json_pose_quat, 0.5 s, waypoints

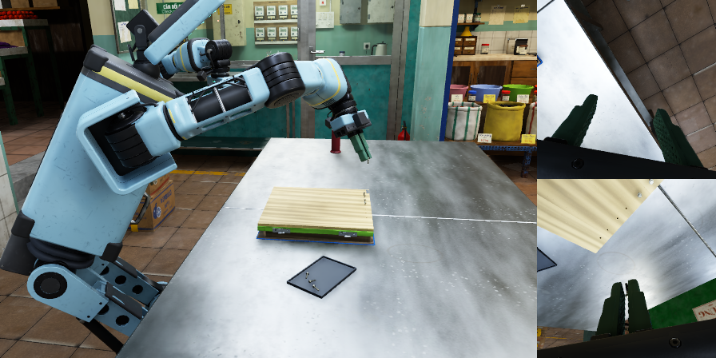R 666 -217 209, 21 -48 -85, 91 40 0, 6. L 399 302 267, 0 0 -100, -28 96 0, 66. Base. Camera 37 -1216 563, 31 89 -34, 94 -34 -3
{"right": {"position": [0.666, -0.217, 0.209], "rotation": [0.227, 0.525, 0.807, -0.148], "gripper": 0.006}, "left": {"position": [0.399, 0.302, 0.267], "rotation": [0.000, -0.140, 0.990, 0.002], "gripper": 0.066}, "base": [0.000, 0.000, 0.000]}

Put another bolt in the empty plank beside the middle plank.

{"right": {"position": [0.665, -0.217, 0.107], "rotation": [0.229, 0.525, 0.806, -0.149], "gripper": 0.000}}
